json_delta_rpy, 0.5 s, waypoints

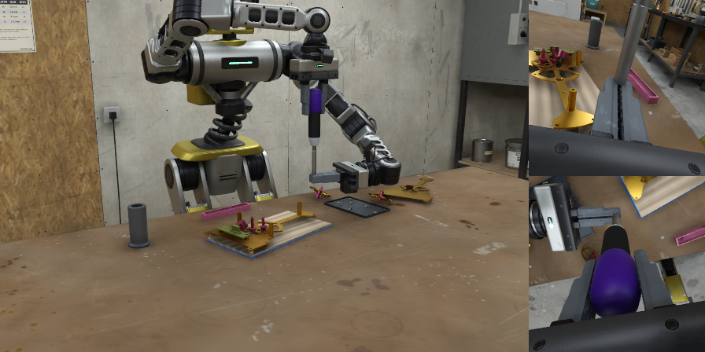R 449 33 267, -2 1 -100, 0 -100 -1, 34. L 456 37 94, -17 -99 0, -99 17 -1, 2. Base. Camera 1568 -702 450, -85 46 -25, 47 88 -1

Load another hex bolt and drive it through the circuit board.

{"right": {"position": {"x": 0.0, "y": 0.0, "z": 2.1}, "rotation": {"roll": -0.1, "pitch": 0.1, "yaw": 0.0}, "grip": 0.00}, "left": {"position": {"x": 0.2, "y": -0.1, "z": -2.2}, "rotation": {"roll": 0.0, "pitch": 0.1, "yaw": 0.0}, "grip": 0.18}}
